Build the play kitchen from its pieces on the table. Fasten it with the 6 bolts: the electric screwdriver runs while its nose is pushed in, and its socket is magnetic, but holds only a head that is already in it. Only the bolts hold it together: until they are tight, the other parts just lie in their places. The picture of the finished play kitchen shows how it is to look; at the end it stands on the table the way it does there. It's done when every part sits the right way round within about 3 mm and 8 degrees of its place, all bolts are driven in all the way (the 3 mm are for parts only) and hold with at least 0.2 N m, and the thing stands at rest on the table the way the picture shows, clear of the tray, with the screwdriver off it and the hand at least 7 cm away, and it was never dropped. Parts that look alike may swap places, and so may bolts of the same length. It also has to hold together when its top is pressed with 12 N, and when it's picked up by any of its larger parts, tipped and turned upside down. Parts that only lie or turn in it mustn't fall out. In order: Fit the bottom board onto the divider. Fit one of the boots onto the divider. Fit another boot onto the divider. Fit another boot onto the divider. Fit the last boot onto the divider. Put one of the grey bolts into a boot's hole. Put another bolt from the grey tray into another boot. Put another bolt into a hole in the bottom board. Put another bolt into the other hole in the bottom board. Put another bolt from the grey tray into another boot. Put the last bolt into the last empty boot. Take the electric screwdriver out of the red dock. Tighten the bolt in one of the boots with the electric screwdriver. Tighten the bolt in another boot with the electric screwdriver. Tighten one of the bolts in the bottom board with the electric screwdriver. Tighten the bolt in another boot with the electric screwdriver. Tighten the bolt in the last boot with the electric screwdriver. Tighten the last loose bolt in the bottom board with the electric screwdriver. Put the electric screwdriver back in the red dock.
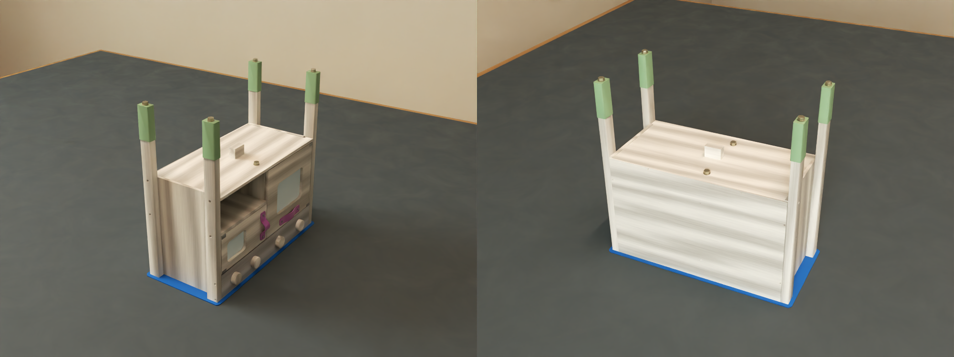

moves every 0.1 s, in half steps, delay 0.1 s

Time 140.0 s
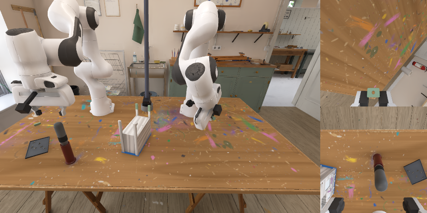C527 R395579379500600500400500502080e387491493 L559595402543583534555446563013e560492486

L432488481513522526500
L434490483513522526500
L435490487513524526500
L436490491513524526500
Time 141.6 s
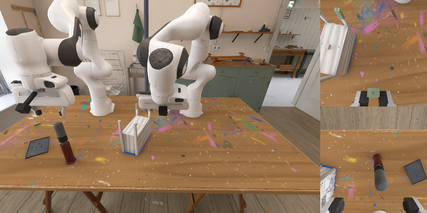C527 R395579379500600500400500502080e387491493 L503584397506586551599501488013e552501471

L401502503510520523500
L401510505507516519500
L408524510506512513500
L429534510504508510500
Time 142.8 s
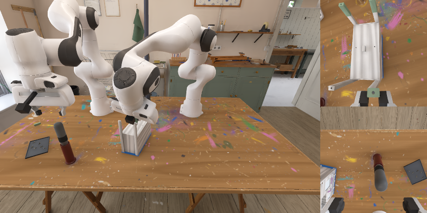C527 R395579379500600500400500502080e387491493 L474595401499583556594520472013e543512459

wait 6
L498502500
L494506501500502500500
L494508503
L496508503
L500506500
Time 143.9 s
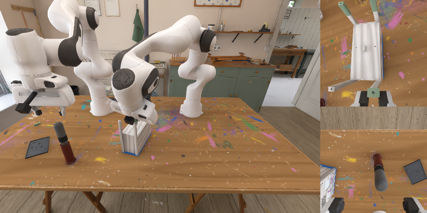C527 R395580379500600500400500502080e387491493 L473597401500582557594520471013e543513459

L500506500
L500506500
hold
L498504498
L493504497
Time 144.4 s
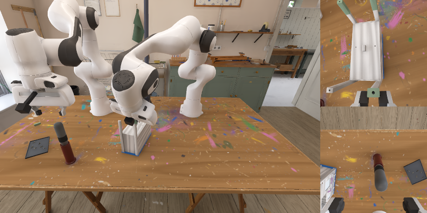C527 R395579379500600500400500502080e387491493 L473597401500583556594520471013e543513458

L491504495
L491502495
L493502497504500497500
L493500495507502493500
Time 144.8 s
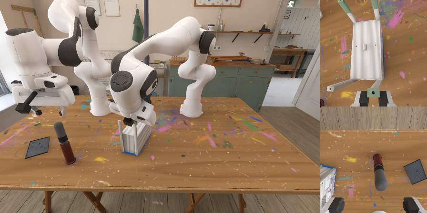C527 R395579379500600500400500502080e387491493 L472598400500582557594519471013e542514457

L491500495510502488500
L491500495511502484500
L493500495513502482500
L493500495515502481500
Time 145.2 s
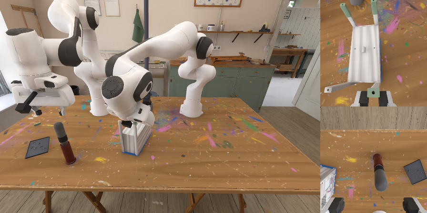C527 R395579379500600500400500502080e387491493 L471598400509577563595512471013e538521453

L495500497513500483500
L496502499512500486500
L498504500508500490500
L500506500
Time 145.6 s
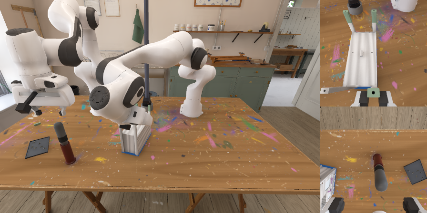C527 R395579379500600500400500502080e387491493 L471598399519569570596502471013e532532448

L500504500
hold
hold
hold
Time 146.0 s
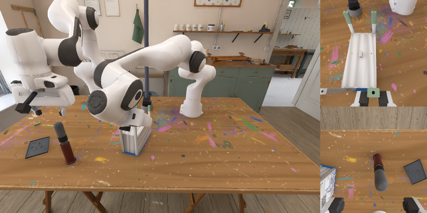C527 R395579379500600500400500502080e387491493 L471599399521567571596501471013e531535448

hold
Le520506486
hold
hold
hold
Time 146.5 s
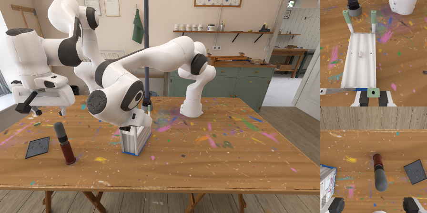C527 R395580379500600500400500502080e387491493 L471599399521567571596501471013e533536446

hold
hold
L502504500
L502508500
L502510500
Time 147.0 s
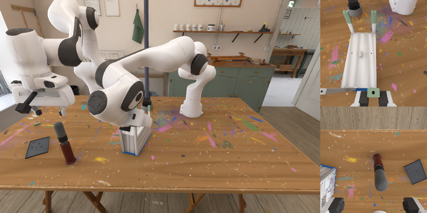C527 R395579379500600500400500502080e387491493 L471599399520567571596501471013e534535446

L500510500
L500510500
L500512500
L500510500
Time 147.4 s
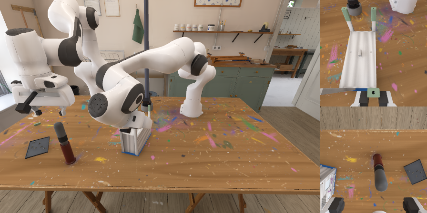C527 R395579379500600500400500502080e387491493 L471601399521567571596501471013e534536446

L500510500
L500510500
L500510500
L498510500
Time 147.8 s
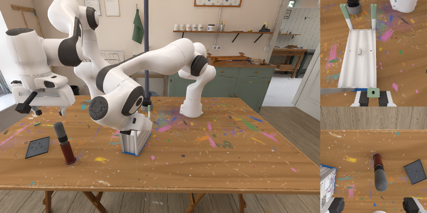C527 R395579379500600500400500502080e387491493 L471604399521567571596501471013e533537445

L498512500
L500512500
L500510500
L500508500
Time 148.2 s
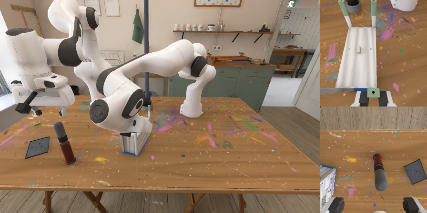C527 R395579379500600500400500502080e387491493 L471606399521567571596501471013e533538445

L500510500
hold
hold
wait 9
L500506502498500500514
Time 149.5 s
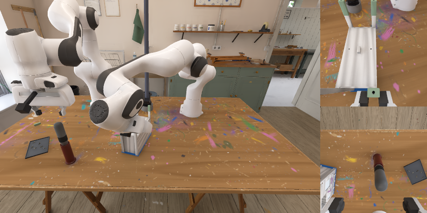C527 R395579379500600500400500502080e387491493 L471606399520567571596501471013e533538445

hold
hold
L502500498500500500500
L502498498
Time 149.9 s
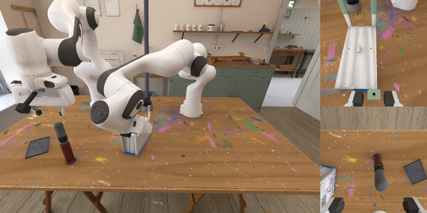C527 R395579379500600500400500502080e387491493 L471607400520568571596501471027e534537445

hold
hold
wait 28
L500498500
L497486496
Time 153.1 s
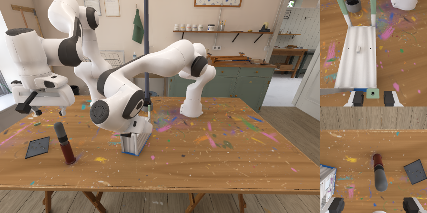C527 R395579379500600500400500502080e387491493 L471607399520567571596501471027e534537445

L497470494
L497448492500498500500
L501432492498494500500
L524434500496484501500
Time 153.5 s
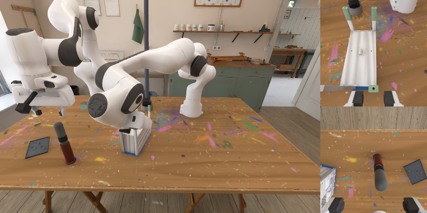C527 R395580379500600500400500502080e387491493 L470599398519568571596501472027e533537445

L552448507494474501500
L564466509492466501500
R500500500 L561478512492462501500
L555488511492462499500
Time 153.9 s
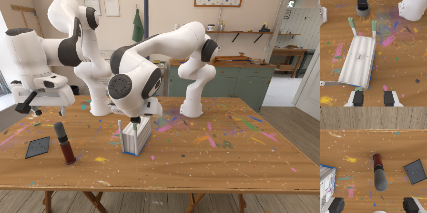C527 R394580379500600500400500502080e387491493 L480589399505571570600501491027e544521450

L550492508490462500500
L542492509490462500500
L542492507492462499500
L538492508492464499500
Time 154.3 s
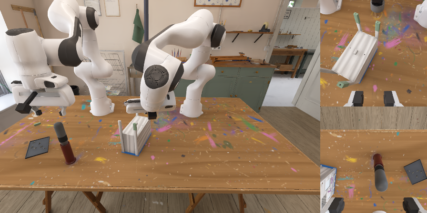C527 R395580379500600500400500502080e387491493 L490587401487576564598501520027e554507461

L538494506491464497500
L538492506491464495500
L539494505491462495500
L538494506491462495500
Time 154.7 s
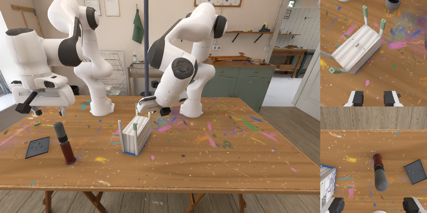C527 R395580379500600500400500502080e387491493 L498586403472580554589501545027e558499473

L536494506491464495500
L536492506493464493500
L538492506493464493500
L538494506493464493500
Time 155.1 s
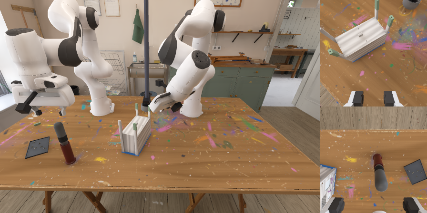C527 R395580379500600500400500502080e387491493 L506584404462584540573501568027e560493485

L536496508493464493500
L538496506495464493500
L541494503495464493500
L541494503496464490500
